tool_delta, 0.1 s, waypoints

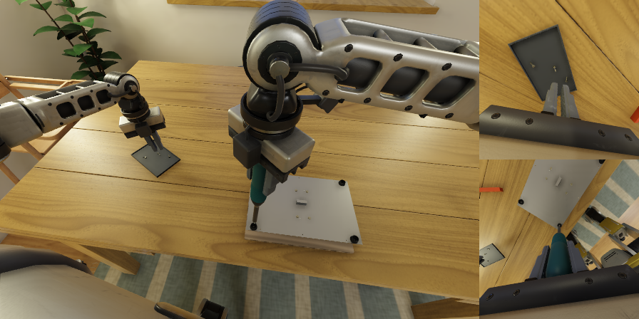R 36 286 196, 0 100 -1, 62 0 -79, 31. L -263 478 456, 12 99 -3, 94 -10 32, 8. Base. Head 18 50. Camera 539, 0 77 64, 100 0 0

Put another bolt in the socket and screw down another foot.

R500500499500500500490 L508492518509508465501 B500500500 E496499
